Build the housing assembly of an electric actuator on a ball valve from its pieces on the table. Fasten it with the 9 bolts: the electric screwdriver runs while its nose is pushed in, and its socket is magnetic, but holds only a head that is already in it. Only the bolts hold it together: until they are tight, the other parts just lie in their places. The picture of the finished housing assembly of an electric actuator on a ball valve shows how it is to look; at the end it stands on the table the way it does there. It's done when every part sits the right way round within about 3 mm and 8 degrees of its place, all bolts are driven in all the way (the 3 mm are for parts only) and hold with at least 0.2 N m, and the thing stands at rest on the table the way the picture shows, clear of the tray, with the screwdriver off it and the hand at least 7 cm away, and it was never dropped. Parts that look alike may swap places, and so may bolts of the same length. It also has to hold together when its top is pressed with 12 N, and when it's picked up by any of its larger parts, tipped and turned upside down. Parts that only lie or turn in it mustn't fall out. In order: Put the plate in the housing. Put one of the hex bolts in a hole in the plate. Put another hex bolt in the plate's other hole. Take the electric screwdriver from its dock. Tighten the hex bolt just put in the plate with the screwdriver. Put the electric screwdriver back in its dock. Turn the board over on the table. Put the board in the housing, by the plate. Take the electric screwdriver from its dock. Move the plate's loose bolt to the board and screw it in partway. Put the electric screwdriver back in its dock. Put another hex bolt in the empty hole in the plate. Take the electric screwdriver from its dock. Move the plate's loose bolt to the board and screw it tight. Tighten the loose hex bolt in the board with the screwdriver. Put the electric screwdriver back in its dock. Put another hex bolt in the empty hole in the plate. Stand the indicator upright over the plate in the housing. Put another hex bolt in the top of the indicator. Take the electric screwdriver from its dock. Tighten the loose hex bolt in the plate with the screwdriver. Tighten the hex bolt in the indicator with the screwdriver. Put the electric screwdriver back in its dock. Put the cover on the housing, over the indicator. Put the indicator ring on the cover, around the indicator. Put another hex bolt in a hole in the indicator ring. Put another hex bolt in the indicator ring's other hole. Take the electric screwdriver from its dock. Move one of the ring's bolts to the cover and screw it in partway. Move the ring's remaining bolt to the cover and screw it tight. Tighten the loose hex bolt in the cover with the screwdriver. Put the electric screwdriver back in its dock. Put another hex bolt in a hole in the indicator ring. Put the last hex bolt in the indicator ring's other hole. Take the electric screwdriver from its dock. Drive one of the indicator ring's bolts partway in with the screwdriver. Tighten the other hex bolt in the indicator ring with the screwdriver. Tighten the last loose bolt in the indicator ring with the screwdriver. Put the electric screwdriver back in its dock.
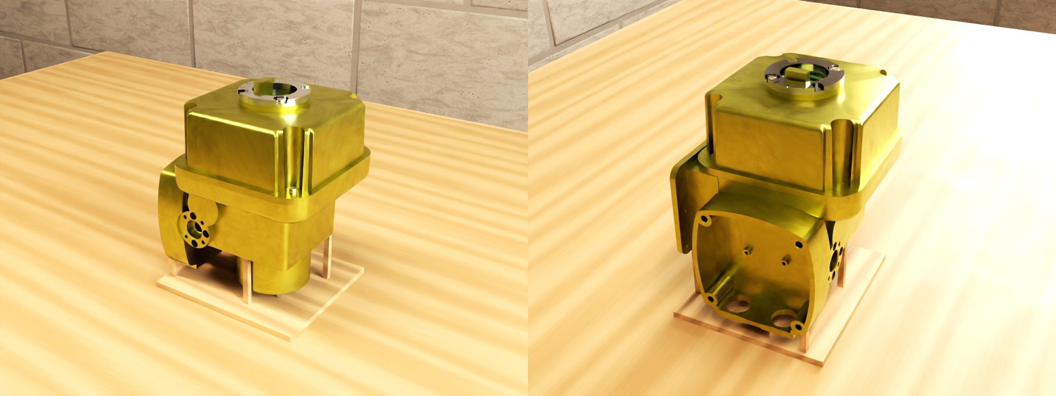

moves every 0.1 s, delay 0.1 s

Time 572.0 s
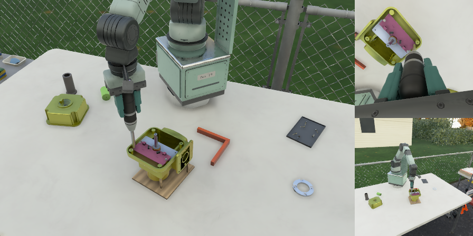C540 R465633417500600501409500458036e495535482

hold
hold
hold
Re504501498
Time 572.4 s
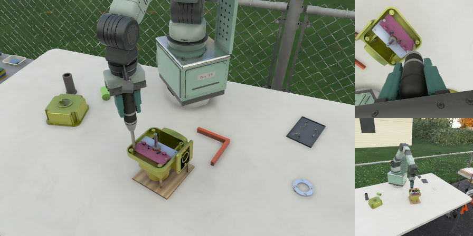C540 R465633417500600501409500458036e495535482

hold
R500503500
hold
hold
